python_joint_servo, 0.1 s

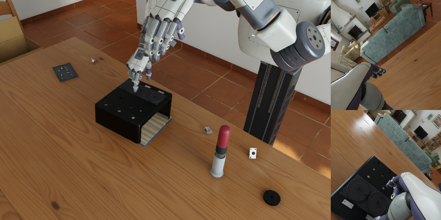R joints 33 85 -46 128 54 -52 40, 457 -334 935, 1 -1 -100, 98 19 1, 53, tips 15 1 124, 15 93 127, 6 44 74, -10 40 66, -22 39 60. L joints 98 -5 -48 64 42 -110 49, 618 -57 1278, 0 0 -100, -100 0 0, 96, tips 15 12 123, 21 -106 124, 4 -106 125, -13 -107 122, -28 -104 102. Torso joints 708. Base. Camera 1074 361 1611, -55 -51 -66, -68 74 0
right.servo_j([0.570, 1.479, -0.803, 2.228, 0.942, -0.905, 0.703])
right.gripper.move(0.053)
right.move_thumb(0.015, 0.001, 0.124)
right.move_index(0.015, 0.093, 0.127)
right.move_middle(0.006, 0.044, 0.074)
right.move_ring(-0.010, 0.040, 0.066)
right.move_little(-0.022, 0.039, 0.060)
left.servo_j([1.715, -0.092, -0.841, 1.114, 0.726, -1.921, 0.852])
left.gripper.move(0.096)
left.move_thumb(0.015, 0.012, 0.123)
left.move_index(0.021, -0.106, 0.124)
left.move_middle(0.004, -0.106, 0.125)
left.move_ring(-0.013, -0.107, 0.122)
left.move_little(-0.028, -0.104, 0.102)
torso.move(0.708)
base.move(0.000, 0.000, 0.000)

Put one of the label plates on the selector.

right.servo_j([0.586, 1.486, -0.796, 2.232, 1.057, -0.867, 0.522])
right.gripper.move(0.049)
right.move_thumb(0.015, 0.005, 0.124)
right.move_index(0.015, 0.092, 0.125)
right.move_middle(0.006, 0.043, 0.074)
right.move_ring(-0.010, 0.041, 0.066)
right.move_little(-0.021, 0.038, 0.061)
